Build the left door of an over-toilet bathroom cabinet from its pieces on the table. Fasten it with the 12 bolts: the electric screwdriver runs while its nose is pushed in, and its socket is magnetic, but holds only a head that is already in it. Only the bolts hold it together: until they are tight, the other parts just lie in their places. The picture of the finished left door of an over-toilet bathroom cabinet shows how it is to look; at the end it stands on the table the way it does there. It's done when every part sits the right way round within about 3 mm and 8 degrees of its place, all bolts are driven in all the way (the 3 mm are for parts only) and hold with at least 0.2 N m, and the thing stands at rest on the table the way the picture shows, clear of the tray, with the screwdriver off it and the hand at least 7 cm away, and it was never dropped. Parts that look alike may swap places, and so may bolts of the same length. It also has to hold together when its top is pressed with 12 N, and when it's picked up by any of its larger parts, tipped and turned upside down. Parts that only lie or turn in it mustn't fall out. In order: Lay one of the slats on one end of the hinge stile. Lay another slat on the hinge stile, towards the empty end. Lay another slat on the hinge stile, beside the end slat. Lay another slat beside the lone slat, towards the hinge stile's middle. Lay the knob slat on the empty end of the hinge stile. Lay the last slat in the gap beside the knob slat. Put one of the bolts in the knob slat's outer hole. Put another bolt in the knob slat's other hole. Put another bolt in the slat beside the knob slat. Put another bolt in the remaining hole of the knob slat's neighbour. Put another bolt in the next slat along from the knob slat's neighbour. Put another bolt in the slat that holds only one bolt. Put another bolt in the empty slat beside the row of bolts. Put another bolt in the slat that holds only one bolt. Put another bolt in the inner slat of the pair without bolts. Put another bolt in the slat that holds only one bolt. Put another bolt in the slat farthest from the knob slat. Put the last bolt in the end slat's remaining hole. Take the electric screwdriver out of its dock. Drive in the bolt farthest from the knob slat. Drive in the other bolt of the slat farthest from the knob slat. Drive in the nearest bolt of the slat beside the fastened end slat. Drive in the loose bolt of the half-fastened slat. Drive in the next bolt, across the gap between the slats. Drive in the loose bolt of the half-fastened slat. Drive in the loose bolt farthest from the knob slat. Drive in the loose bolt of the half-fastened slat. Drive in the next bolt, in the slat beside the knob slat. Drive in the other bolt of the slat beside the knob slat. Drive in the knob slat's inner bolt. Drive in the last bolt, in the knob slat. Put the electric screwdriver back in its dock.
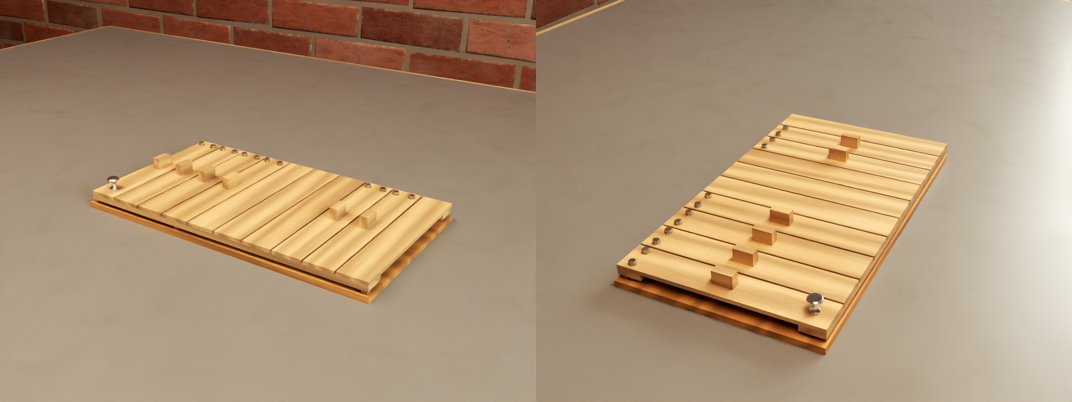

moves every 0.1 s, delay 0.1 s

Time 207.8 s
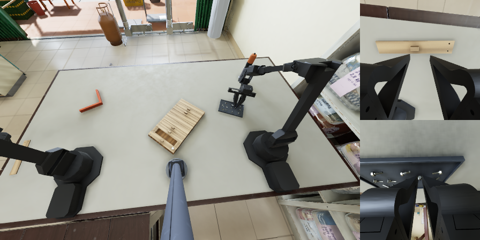C560 R588661366484580443597502475006 L295651295498600505479495598034 E494560

hold
hold
hold
hold
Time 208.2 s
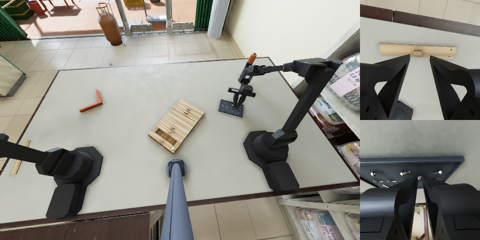C560 R588661366484580443597502475006 L294652294498600505475495597034 E494560

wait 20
L495500498
L498511496500499502500
L500519494500499501500
L502523494
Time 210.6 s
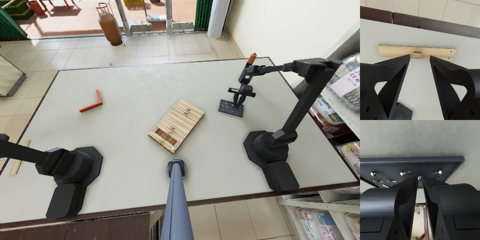C560 R588661366484580443597502475006 L293653293497600505475494597034 E494560

L501520495500499500500
L500515496
L499511497
L499507497
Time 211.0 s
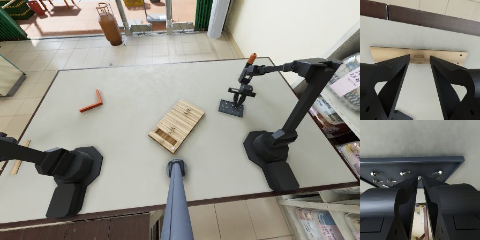C560 R588661366484580443597502475006 L294660292497600505474495596034 E494560

hold
hold
hold
L498499498500499501466
hold
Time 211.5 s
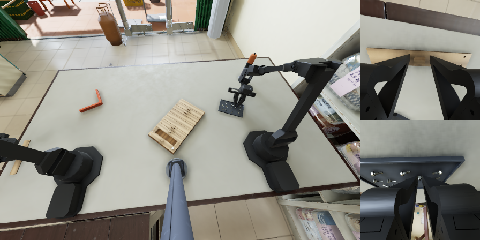C560 R588661366484580443597502475006 L294661292497600505474495596034 E494560

hold
hold
hold
hold
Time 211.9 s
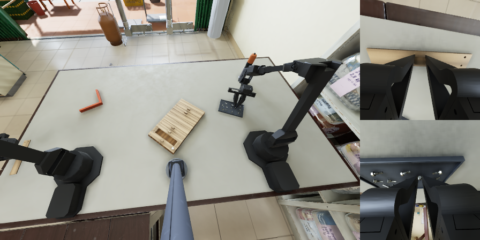C560 R588661366484580443597502475006 L294662292497600505474495596017 E494560

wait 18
L499497499
L498484502500501502500
L498466507501504503500
L511455517501515504500
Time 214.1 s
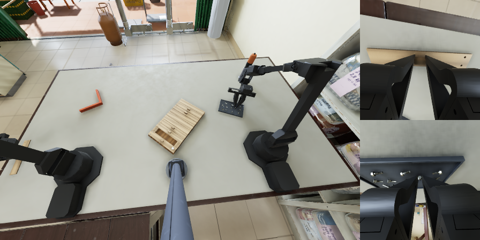C560 R588661366484580443597502475006 L295661292498600504474495596017 E494560

L525452529501529505500
L541464541500541505500
L554479548500549503500
L558489550500554503500
